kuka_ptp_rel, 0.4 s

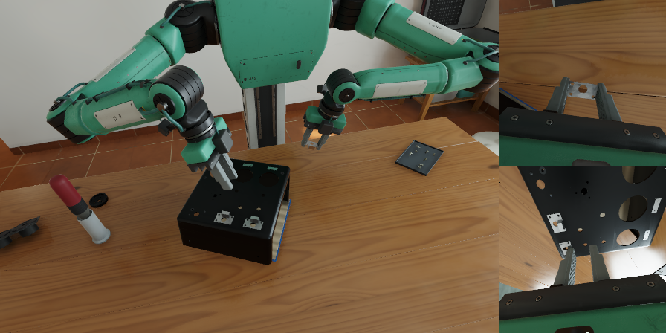R joints 63 51 -54 116 82 -92 -5, 544 -202 216, 14 29 -95, -90 44 0, 22. L joints 68 41 -93 138 -108 73 -97, 312 70 81, -13 -28 -95, 21 93 -31, 39. Torso joints 602. Camera 964 -194 624, -74 7 -67, 16 98 -8

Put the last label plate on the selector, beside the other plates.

R: PTP_REL {A1 -8.18, A2 7.04, A3 9.42, A4 9.63, A5 4.04, A6 17.81, A7 0.39}
L: PTP_REL {A1 -3.37, A2 1.96, A3 7.21, A4 -5.96, A5 12.35, A6 -8.66, A7 10.79}
L: GRIP(29.2)
